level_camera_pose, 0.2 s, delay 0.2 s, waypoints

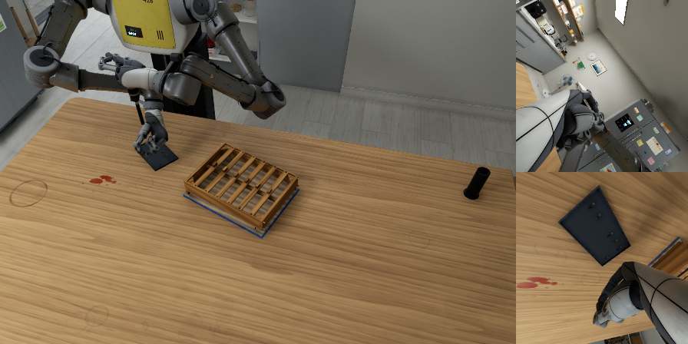R -391 953 979, -41 24 -88, 52 86 -1, 0, tips 19 45 123, 20 56 123, 7 48 68, -11 47 61. L -412 648 1082, -55 -16 82, 82 6 56, 0, tips 25 -82 121, 26 -86 103, 5 -35 63, -12 -33 59. Base. Camera 1816, -1 73 68, 100 1 0
R402738495459524412552586499000t500500500i500500500m500500500r500500500 L397662521445484582582506556000t500500500i500500500m500500500r500500500 B500500500

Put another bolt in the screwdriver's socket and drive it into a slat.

R405735498453519414576557471000t499506497i501495497r500499500 L397662521444485582582506557000t503487489i499506500m501495498r500498497
